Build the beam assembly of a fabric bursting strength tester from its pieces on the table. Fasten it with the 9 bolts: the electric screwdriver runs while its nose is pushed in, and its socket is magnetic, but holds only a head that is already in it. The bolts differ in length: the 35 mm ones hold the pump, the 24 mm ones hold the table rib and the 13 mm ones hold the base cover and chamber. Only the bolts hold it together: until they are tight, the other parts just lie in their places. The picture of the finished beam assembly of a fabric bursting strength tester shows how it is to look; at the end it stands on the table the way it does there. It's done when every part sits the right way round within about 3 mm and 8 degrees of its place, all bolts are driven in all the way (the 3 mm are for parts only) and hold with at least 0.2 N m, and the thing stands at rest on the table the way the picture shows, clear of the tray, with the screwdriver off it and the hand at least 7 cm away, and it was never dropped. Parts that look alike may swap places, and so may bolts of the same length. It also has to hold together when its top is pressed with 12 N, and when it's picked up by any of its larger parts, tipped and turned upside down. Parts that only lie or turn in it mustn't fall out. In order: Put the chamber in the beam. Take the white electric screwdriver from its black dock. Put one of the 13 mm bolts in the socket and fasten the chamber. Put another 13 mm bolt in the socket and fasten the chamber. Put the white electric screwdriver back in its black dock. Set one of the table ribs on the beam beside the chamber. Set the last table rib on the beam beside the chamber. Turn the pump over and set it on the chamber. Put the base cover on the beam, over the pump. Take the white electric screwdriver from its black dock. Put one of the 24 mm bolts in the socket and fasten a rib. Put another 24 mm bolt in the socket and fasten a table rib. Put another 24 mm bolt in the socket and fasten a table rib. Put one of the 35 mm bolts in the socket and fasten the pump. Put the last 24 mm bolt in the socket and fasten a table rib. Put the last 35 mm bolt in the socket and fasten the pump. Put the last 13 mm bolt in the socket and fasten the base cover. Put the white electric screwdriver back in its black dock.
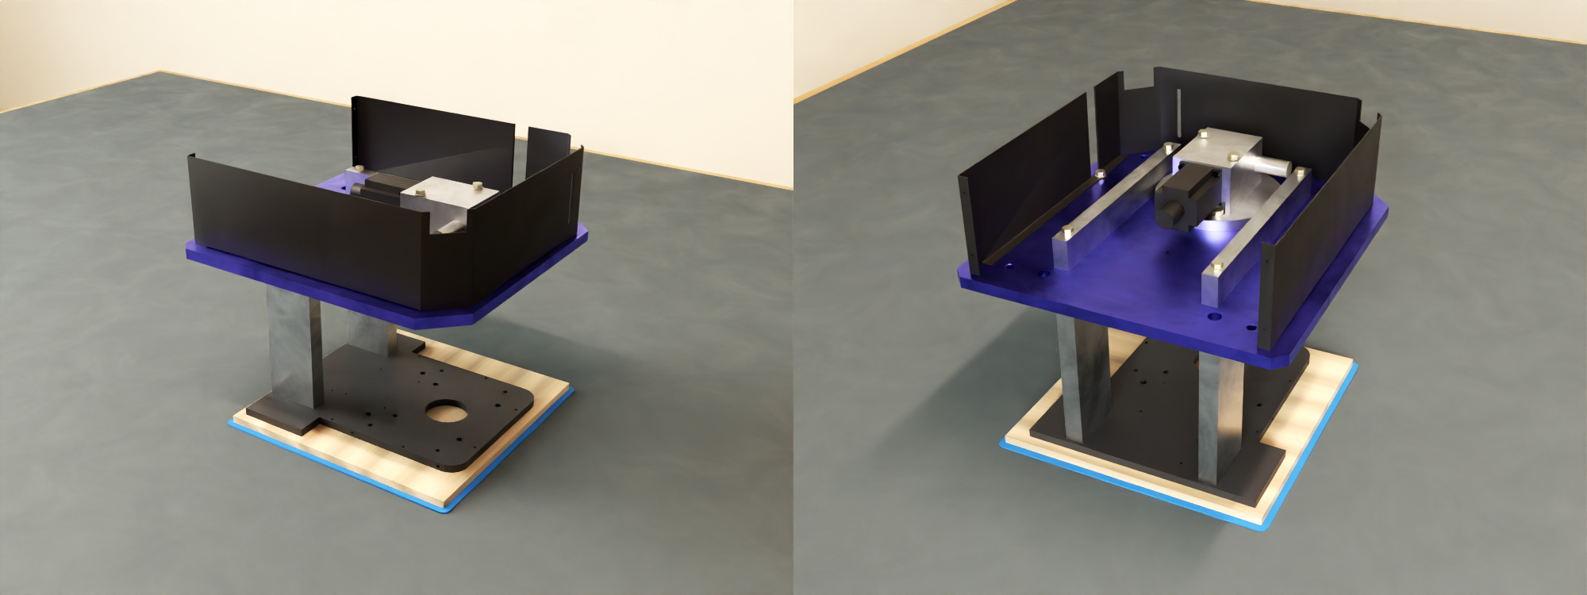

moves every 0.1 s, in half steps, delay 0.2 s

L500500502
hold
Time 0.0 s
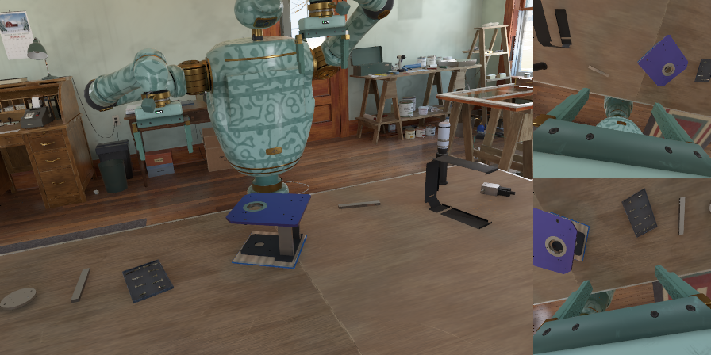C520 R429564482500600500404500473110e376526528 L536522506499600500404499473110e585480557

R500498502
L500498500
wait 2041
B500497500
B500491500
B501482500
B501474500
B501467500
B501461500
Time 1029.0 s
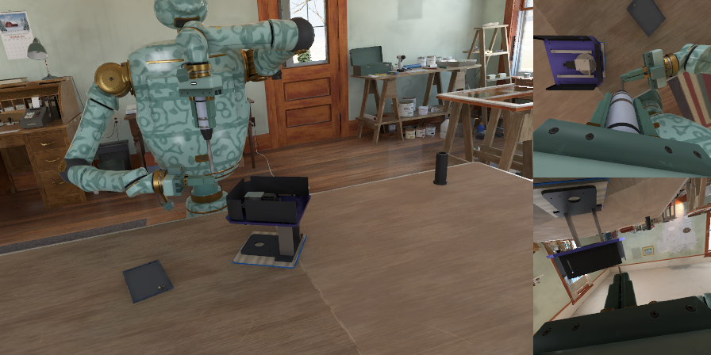C520 R455589497600506501499500600002e338582534 L454551497499600500413499548036e522499525

L500504502
L500502502
L500502502
hold
hold
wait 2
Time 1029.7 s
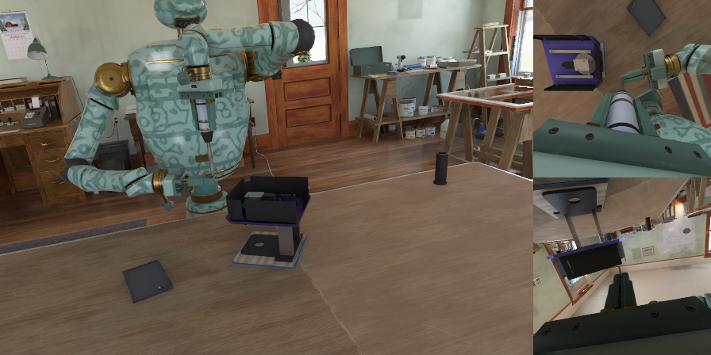C520 R455589497600506501499500600002e338582534 L454553497499600500413499548036e522499525

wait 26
L500504502
L500512502
L500514502
L500512502
L500508502
hold
L498504502
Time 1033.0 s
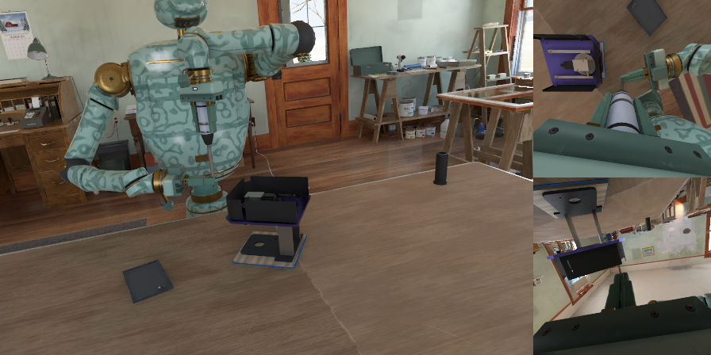C520 R455589497600506501499500600000e338582534 L454555497499600499413499548036e522501524

hold
L498500502
L500494502
L500494504
hold
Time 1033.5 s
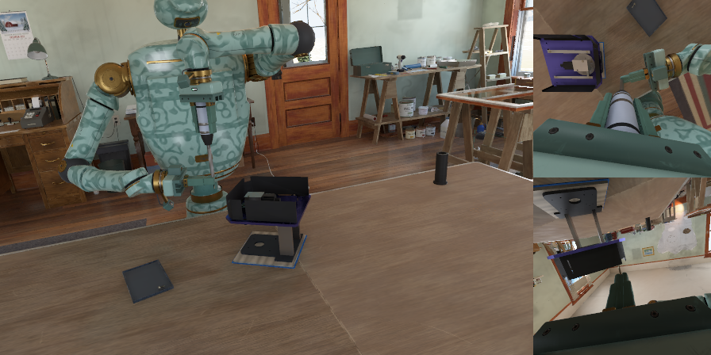C520 R455589498600506501499500600000e338582533 L454554497499600500413499548035e522500524

hold
hold
hold
hold
hold
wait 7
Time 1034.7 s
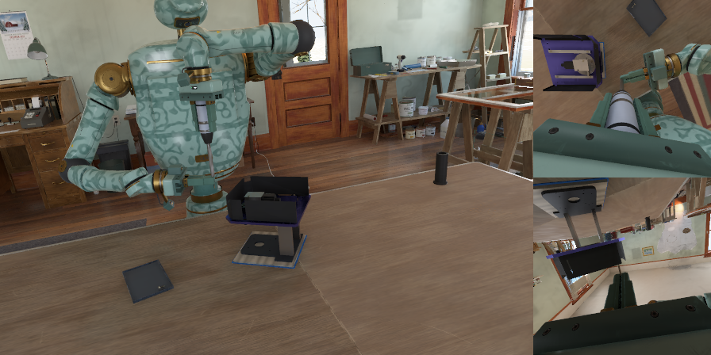C520 R455589498600506501499500600002e338582534 L454554497499600499413499548036e522500525

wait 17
R500498500500500500516
hold
hold
hold
hold
hold
hold
hold
hold
hold
hold
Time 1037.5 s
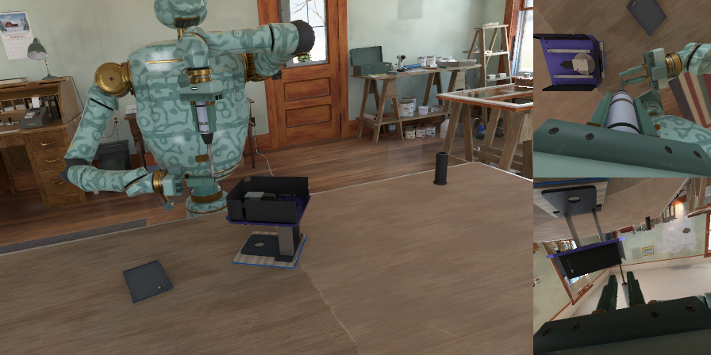C520 R455589497600506501499500600018e338582533 L454554497499600500413499548036e522500525

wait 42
L500496500
R496498502 L500490500
R488498502 L500484500
R478496500496500502500 L508472496e504492504
R472494496488500504500 L518460492
R470494490476496508500e478486498 L532454484
R470494486464494514500 L546454476
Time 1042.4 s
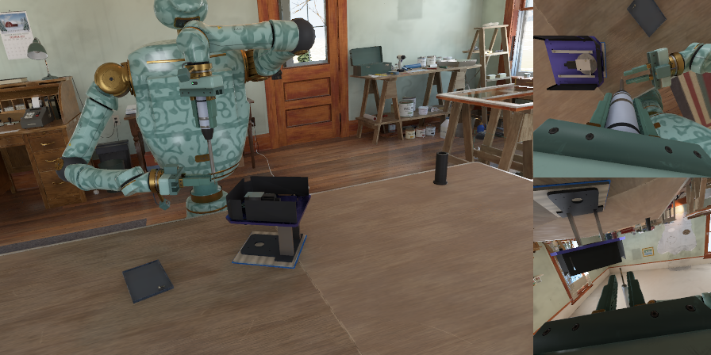C520 R451588497600508500499504600018e334580534 L456548496499600500413499549036e523498526

R474496476452492520500 L558460470
R478498470444490522500 L568470466
R480502466440486524500 L574482466498500500500
R484508464442482524500 L574494466
R486514462442480524500 L568508470
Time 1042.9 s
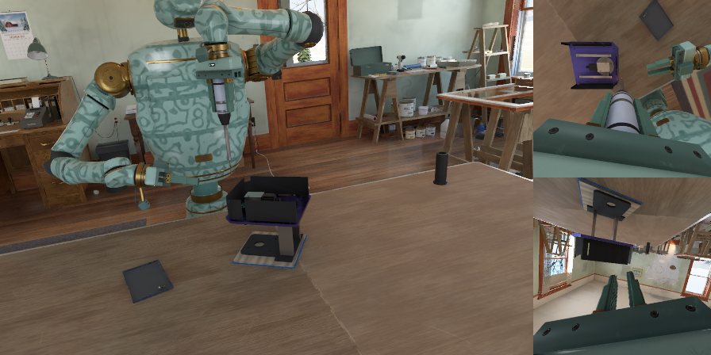C520 R444588490596526501486547587018e329573527 L472540487498600499413499549036e531495531

R484516462444478524503 L558522474
R486516462444476524500 L542528482
R488516462446474524496 L524528490
R488518460446470524500 L510522496
R486520460448468524500 L502514498
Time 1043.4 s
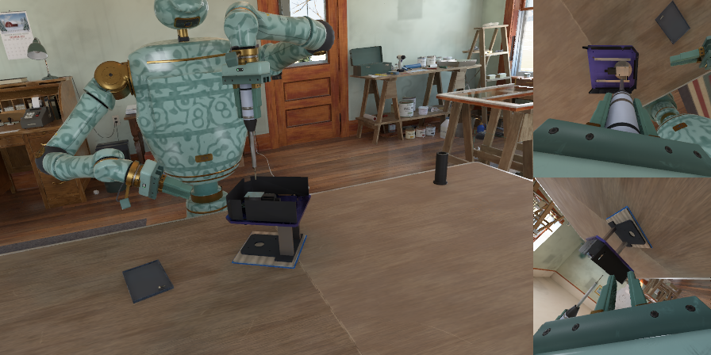C520 R440592479588548502456578545017e332569518 L486546481498600499413499549036e537502533

R486520462450464526500 L500508500
R486518464452462526500 L498504502
R488520464454460524500
R488522464456458524503
R488522464458458524500
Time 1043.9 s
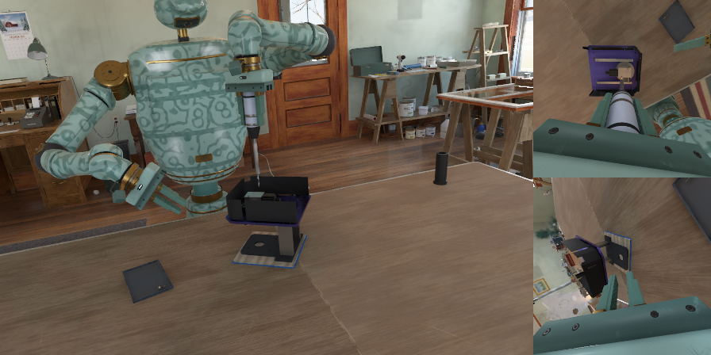C520 R436598468573568502433573488017e338565510 L487549480498600499413499549036e537504533

R488522464460456524494
R488524464462452526500
R488524464464450526500
R488524464466450524500
R488526464468448524500
